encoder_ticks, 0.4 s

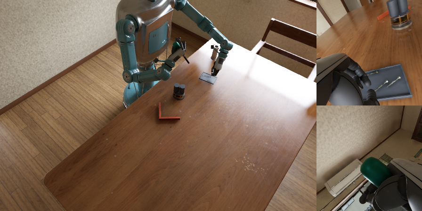R joints 28 19 -4 110 140 -59 16, 411 -131 1169, -57 71 43, 81 38 45, 0, tips 12 51 119, 20 36 118, 6 40 75. L joints 55 27 -44 73 78 -69 -27, 552 125 788, -24 -16 -96, -56 83 0, 2, tips 17 -34 106, 18 -59 108, 6 -43 74. Torso joints 251. Base. Camera 1080 -1088 2031, -40 47 -79, 75 66 1
2372,2263,2007,3300,3640,1376,2231,0,12,51,119,20,36,118,6,40,75,2678,2358,1542,2875,2939,1262,1739,2,17,-34,106,18,-59,108,6,-43,74,251,0,0,2048

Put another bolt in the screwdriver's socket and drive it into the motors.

2374,2264,2006,3300,3640,1375,2231,0,30,73,106,22,25,111,7,40,71,2637,2367,1523,2961,2881,1288,1844,2,17,-35,106,18,-59,107,6,-43,74,251,0,0,2048
